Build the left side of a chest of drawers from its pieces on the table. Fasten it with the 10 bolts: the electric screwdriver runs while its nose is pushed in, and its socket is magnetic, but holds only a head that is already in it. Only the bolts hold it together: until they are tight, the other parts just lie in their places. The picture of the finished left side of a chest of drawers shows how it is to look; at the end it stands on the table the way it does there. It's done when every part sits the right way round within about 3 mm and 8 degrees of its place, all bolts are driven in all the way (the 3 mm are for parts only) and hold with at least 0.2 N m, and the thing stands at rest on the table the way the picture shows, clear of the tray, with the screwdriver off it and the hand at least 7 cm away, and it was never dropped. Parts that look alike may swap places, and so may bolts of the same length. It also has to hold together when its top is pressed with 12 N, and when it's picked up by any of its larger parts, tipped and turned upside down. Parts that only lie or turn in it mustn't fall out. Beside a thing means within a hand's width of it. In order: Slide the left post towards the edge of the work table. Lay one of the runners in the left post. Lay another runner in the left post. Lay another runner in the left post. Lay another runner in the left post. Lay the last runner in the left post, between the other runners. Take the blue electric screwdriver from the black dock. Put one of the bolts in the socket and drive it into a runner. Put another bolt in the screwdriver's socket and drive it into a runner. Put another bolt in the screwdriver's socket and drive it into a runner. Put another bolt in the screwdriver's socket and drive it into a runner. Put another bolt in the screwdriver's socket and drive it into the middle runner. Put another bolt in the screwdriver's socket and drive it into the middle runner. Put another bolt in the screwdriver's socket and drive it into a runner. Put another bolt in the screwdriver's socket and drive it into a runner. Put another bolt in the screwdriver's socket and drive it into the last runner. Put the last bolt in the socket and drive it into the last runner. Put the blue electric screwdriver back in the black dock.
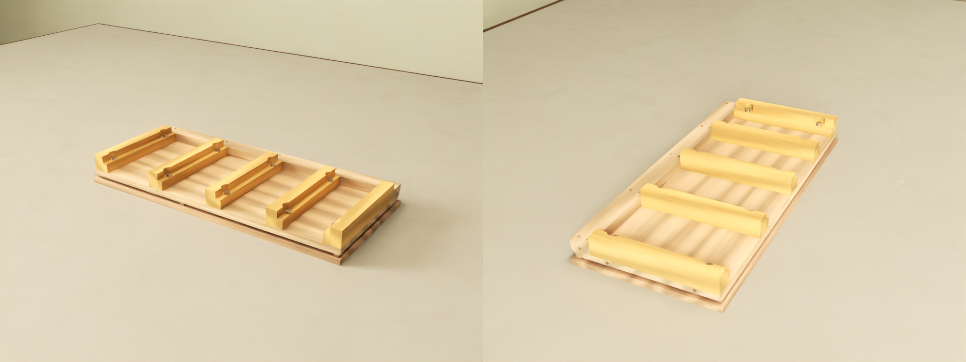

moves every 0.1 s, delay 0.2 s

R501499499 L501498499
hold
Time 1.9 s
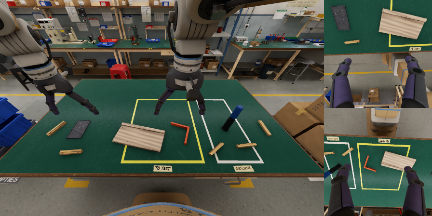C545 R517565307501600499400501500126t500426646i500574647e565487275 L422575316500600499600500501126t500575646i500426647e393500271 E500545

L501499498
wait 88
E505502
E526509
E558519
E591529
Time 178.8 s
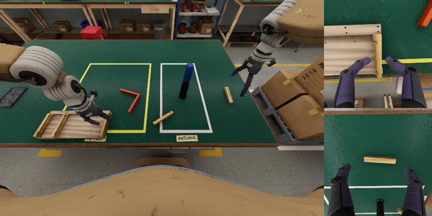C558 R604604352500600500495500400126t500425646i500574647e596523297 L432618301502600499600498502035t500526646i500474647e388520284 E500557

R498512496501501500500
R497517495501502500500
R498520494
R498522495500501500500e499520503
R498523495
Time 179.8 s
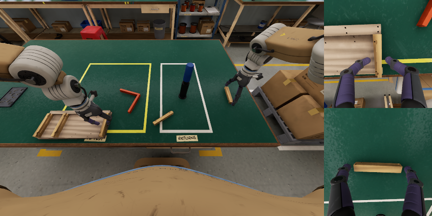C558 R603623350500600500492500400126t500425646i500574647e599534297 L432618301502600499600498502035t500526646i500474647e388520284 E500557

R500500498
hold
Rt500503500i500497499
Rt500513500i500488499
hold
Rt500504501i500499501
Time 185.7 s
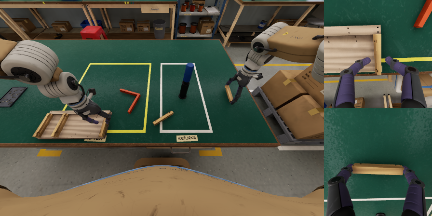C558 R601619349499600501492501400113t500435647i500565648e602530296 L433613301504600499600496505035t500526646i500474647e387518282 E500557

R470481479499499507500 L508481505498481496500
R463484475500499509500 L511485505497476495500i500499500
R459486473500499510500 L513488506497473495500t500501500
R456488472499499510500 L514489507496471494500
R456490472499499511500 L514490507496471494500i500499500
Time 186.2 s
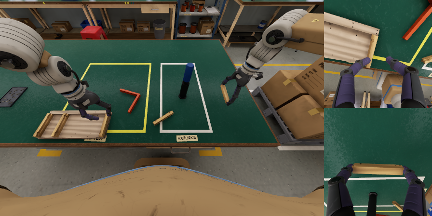C558 R584610338486599501493500400113t500435647i500565648e613524289 L438605304512599498590490543037t500527646i500474647e386515281 E500557

R455490472499499511500 L513490507495471494500t500501500i500499500e500500501
R454489470499499511500 L514491507494470493500
R454488471500499511500 L514491507493470493500t500501500i500499500
R454489473500499511500 L514491506493471493500
R453489477499499512500 L515490507492471493500t500501500i500499500
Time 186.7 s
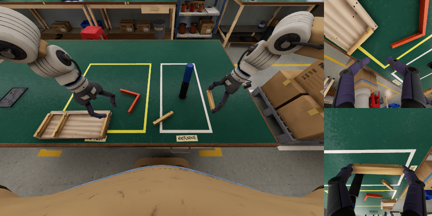C558 R559604324469595501495500400113t500435647i500565648e619527285 L446601309525597497552489585039t500528646i500473647e386517281 E500557

R451489483499498512500 L515491507491471493500
R451489490500498511500 L515491507491472493500i500499500e502502503
R451490499500499510500 L515490507490473493500
R450491505500499510500t500518503 L515489507489472493500t500501500i500499500
R450492509500499511500 L514490507488473493500
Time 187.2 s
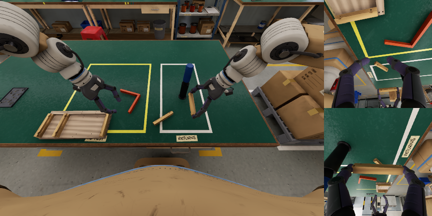C558 R533600317451587500498499400113t500435647i500565648e614531289 L455597313538592498500502600041t500529646i500471647e386519282 E500557

R449490511501500511500 L515490507488473493500i500499500
R450489512501500510500 L516490507487474493500
R451489512501499510500 L516489507486474493500t500501500i500499500
R457490511501499509500 L516489507485474493500
R467492508501500507500 L516489507485475492500t500501500i500498500
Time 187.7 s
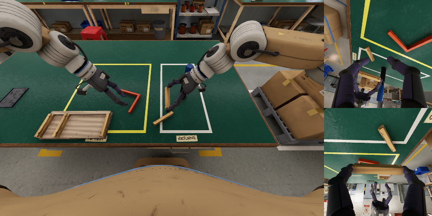C558 R505595323436577499500499400113t500435647i500565648e598535297 L464591317550586499453528584043t500530646i500471647e387523283 E500557

R477494505501501505500 L516489508485475492500
R485496503501500503500 L516489508484475493500t500501500e504505504
R493498501501500502500 L516490508483476493500
R498498500 L517490507482477492500t500501500
L517493507483479492500
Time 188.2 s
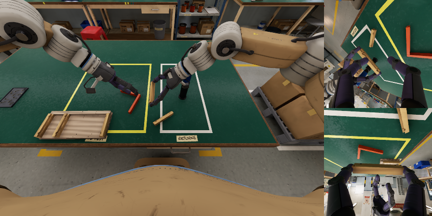C558 R493592326430572500500500400113t500435647i500565648e591537300 L473586322562579500429556542046t500532646i500469647e389525285 E500557

L516497506485483494500
L517501504488487495500
L519504502491490496500
L518508501495494498500
L517512500498497499500
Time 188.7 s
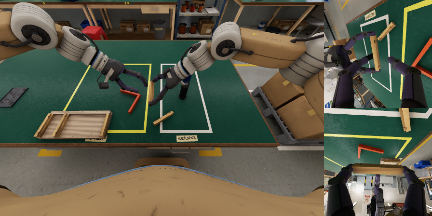C558 R493592327430571500500500400113t500435647i500565648e591537300 L482585325570572500428570503047t500532646i500469647e392531288 E500557

L515513499
L512511498
L509507499
L506504499
L504502499
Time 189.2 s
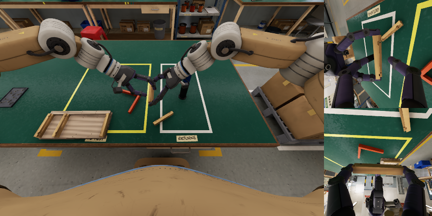C558 R493592327430571500500500400113t500435647i500565648e591537300 L490591325570571500429570500047t500532646i500469647e396536292 E500557

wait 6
Ri500474502
hold
hold
hold
Ri500473503
hold
hold
hold
hold
hold
Lt500496500i500504500
L501499499t500494500i500506500
L501500500500499501500
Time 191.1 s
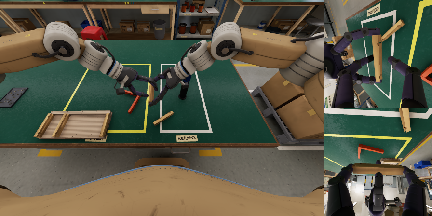C558 R493592327430571500500500400113t500435647i500565647e591537300 L490592325570571500429570500045t500531646i500469647e397536292 E500557

Lt500494500i500506500
Lt500494500i500506500
Lt500497499i500504499
Lt500494498i500510497
Lt500499500i500501500
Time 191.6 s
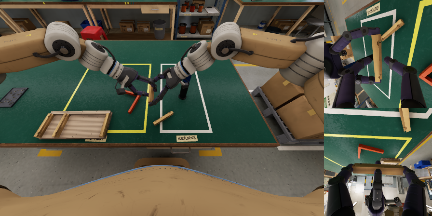C558 R493592327430571500500500400113t500435647i500565647e591537300 L491592326570572501428570499027t500522646i500478647e397536292 E500557

Lt500498501i500502501
Lt500497501i500502501
Lt500495500i500504500
Lt500495500i500505500
Lt500495500i500500501
Lt500497499i500504499
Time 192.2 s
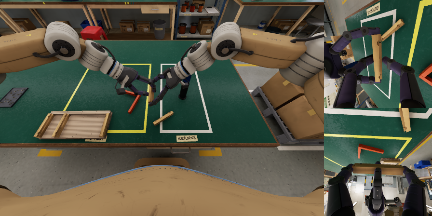C558 R493592327430571500500500400113t500435647i500565647e591537300 L491592326570572501428570499016t500516646i500483647e397536292 E500557

Lt500494497i500510496
Lt500491496i500516493
hold
Lt500490496i500515494
hold
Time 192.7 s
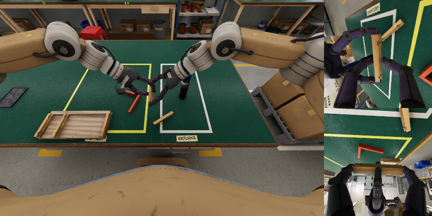C558 R493592327430571500500500400113t500435647i500565647e591537300 L491592326570571501429570499014t500515646i500485646e397536292 E500557

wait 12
Rt500516502i500476503
Rt500507501i500489502
Rt500499500i500501500
Rt500497500i500503500
Rt500496500i500504500
Rt500492500i500506500
Rt500494500
Ri500503500
hold
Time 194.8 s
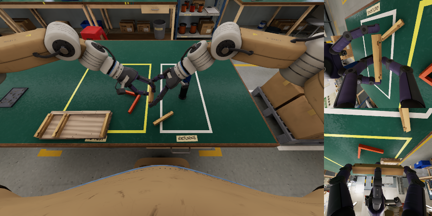C558 R493592327430571500500500400126t500426647i500573647e591537300 L491592326570572501428570499013t500515646i500485646e397536292 E500557

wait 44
R502497498 L499497499
R505494498 L498496499
R511489497499501499500 L496495499501501500500
R518486496498501498500e512488496 L493494498502502501500
R525485493497503496500 L489493497504504502500e495490496
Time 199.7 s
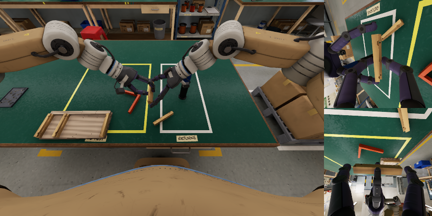C558 R495590326430572500499500400126t500425647i500574647e593536299 L489591326570572501428570500013t500515646i500485646e397535292 E500557

R532486489494506494500 L485494496507507503500
R537488484492510491500 L482494494511512505500
R539496479490513488500 L481500492514516507500
R541501478488515485500 L480501492517519507500
R542507480488517484500 L479504491518521508500
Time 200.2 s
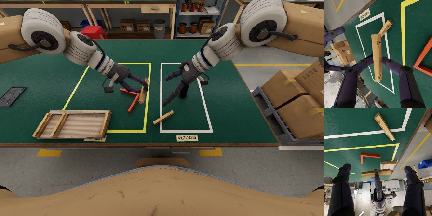C558 R513583320441580501483489402126t500425647i500574647e604526294 L481588324565576501426562525013t500515646i500485646e392528288 E500557

R543509484489519483500 L479505490518523509500
R544509489489520482500e502484496 L479505489517524510500
R545509496490521482500e499476495 L478505490516525509500
R545508501492522482500e496471494 L478505490516525509500
R545508506494521482500e493473495 L478506488515525509500
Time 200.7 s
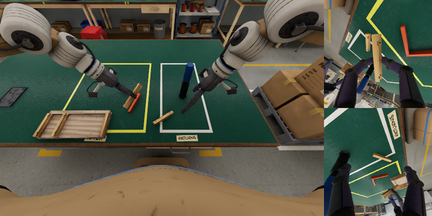C558 R537589313468595500446482418126t500425647i500574647e608519290 L468593319553585503440536571013t500515646i500485646e388524285 E500557

R543506509496520483500e489476497 L478505489515526509500
R537505510498518486500 L478505490513526510500
R530504508499515488500e489489501 L477505490513527510500
R521502504499510491500 L478505490511527509500
R514500502500507494500e492492500 L477504490510527509500
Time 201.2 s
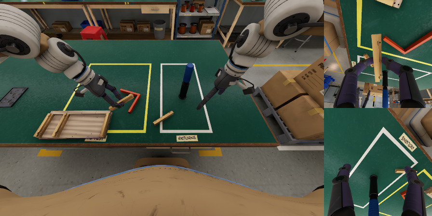C558 R559594318495600499417495444126t500425647i500574647e605508288 L455597314539592504479505598013t500515646i500485646e385520281 E500557

R507500501 L477504490510528509500
R503499500501501499500 L477505489509529509500
L478506489508529508500
L478506489507529508500
L478506490506528508500
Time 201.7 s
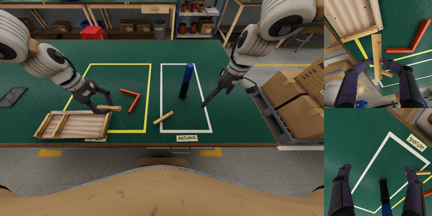C558 R563594319500600500414500450126t500425647i500574647e604506288 L442601309526596503532488594013t500515646i500485646e381518277 E500557

L477505491506528508500
L476505491505530508500e497496495
L477505490504530508500
L477505490503529508500
L477505490502529507500
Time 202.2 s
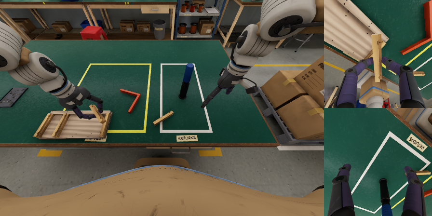C558 R563594319500600500414500450126t500425647i500574647e604506288 L429604305514599502578488561013t500515646i500485646e379518273 E500557

L477507490501529507500
L479508491501527506500
L483511492500523505500
L487514493500518504500
L491515495500512503500
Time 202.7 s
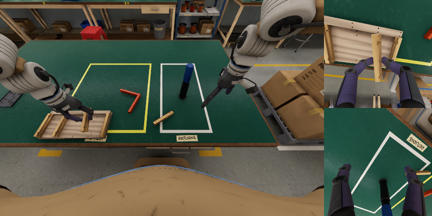C558 R563594319500600500414500450126t500425647i500574647e604506288 L417609301503600500599497515013t500515646i500485646e376520270 E500557

L496514497500507502500
L499511498500504501500
L501508499
L501503499e502499503
hold
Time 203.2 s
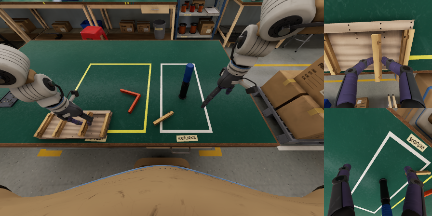C558 R563594319500600500414500450126t500425647i500574647e604506288 L414617300500600499600500501013t500515646i500485646e376524271 E500557

hold
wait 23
L501499499
L502501500
L504503501
L507505501500500499500
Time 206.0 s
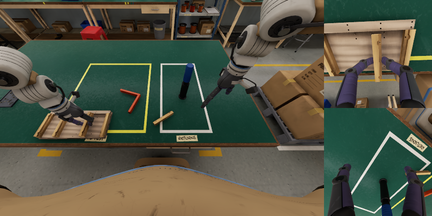C558 R563594319500600500414500450126t500425647i500574647e604506288 L414617300500600499600500502013t500515646i500485646e376523272 E500557

L508506502
L506506502
L504504501
L502503500
L501501500
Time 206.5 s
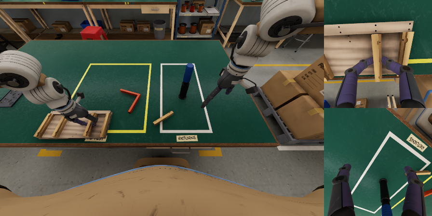C558 R563594319500600500414500450126t500425647i500574647e604506288 L417621301501600499600499502013t500515646i500485646e378525275 E500557

L501501500
R500499499
L500502499
hold
hold
hold
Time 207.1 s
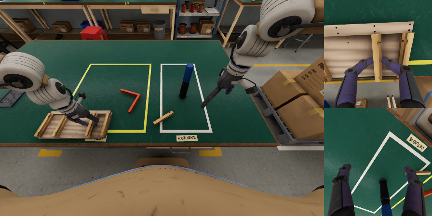C558 R563594319500600500414500450126t500425647i500574647e604506288 L417622301501600499600499502014t500515646i500485646e378525275 E500557

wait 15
Lt500491497i500513496
Lt500496499i500506499
Lt500501500i500499500
Lt500503500i500498500
Lt500502500i500498500
hold
L500501499t500503501i500497501
L500500499t500504501i500496501
L500499499t500505501i500495501
L501497499t500508501i500492501
L501496499t500507501
L501495499t500506500i500493501
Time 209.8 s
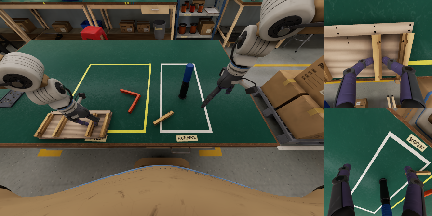C558 R563594319500600500414500450126t500425647i500574647e604506288 L418622301501600499600499502024t500521646i500480646e378525275 E500557

L500494499t500503500i500497500
L500494499
hold
L500497499
hold
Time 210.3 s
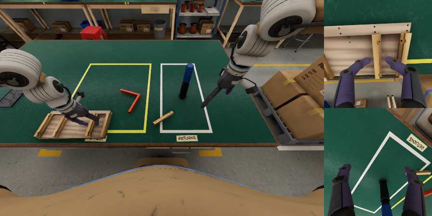C558 R563594319500600500414500450126t500425647i500574647e604506288 L418620301501600499600499502035t500526646i500474646e378524275 E500557

hold
L501499499
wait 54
R499500498 L500496499
R496503496500499500500 L500492499
R491508493500497500500 L502488500500497500500
R485513491500496500500 L504484501499493500500
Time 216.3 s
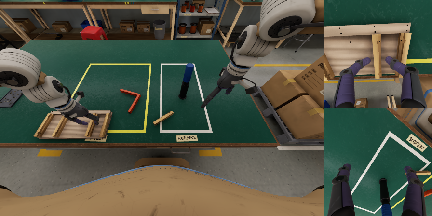C558 R562595319500600500414500449126t500425647i500574647e604507289 L417619301501600499600499502035t500526646i500474646e378523274 E500557

R482516489500496500500 L507481503499486500500
R482518487500495500500 L511478505500478501500
R485515489500496500500 L514478507500470501500e513485509
R489510492500497500500 L517480511500463500500
R493505495 L519483512499458500500
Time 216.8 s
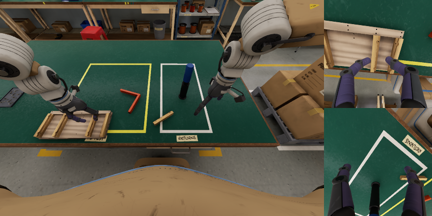C558 R554603314501600500418501443126t500425647i500574647e598511293 L421609303501600499596499528035t500526646i500474646e381518276 E500557

L521485512499456500500
L520486512500454501500e522485514
L518487512500454501500
L516488510500454500500
L515490509500454500500e516492508
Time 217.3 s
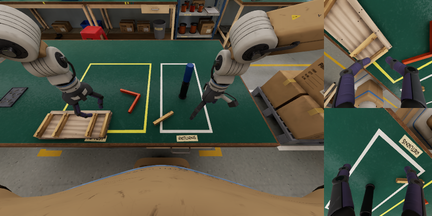C558 R551605312501600500419501441126t500425647i500574647e596512294 L430601310500600499546500589035t500526646i500474646e391511283 E500557

L513490509500454500500e517488506
L512491507500455500500
L511492506501455500500
L511493506500457500500e512496505
L510493506500461500500e514491504
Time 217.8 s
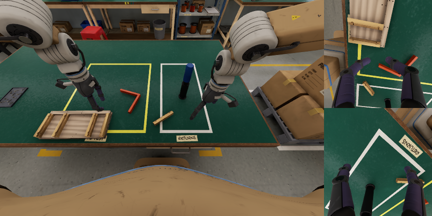C558 R551605312501600500419501441126t500425647i500574647e596512294 L438597314501600500462501592035t500526646i500474646e398508286 E500557

L508493506500466500500
L506495503500475500500
L504497501500484500500
R500499499 L502497500501491500500
hold
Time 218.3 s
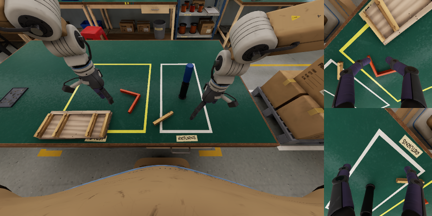C558 R551605312501600500419501441126t500425647i500574647e596512294 L443594317500600500416500554035t500526646i500474646e402506288 E500557

hold
hold
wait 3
B500501500
B500509500
L500499499 B500523500
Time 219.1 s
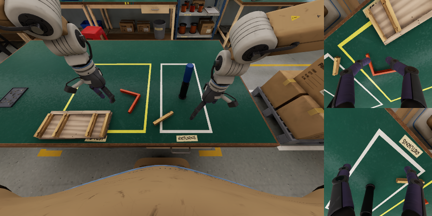C558 R551605313501600500419501441126t500425647i500574647e596512294 L443594318500600501413500549035t500526646i500474646e402506288 E500557

B500537500
B500549501
B500555501
B500558500
B500553500
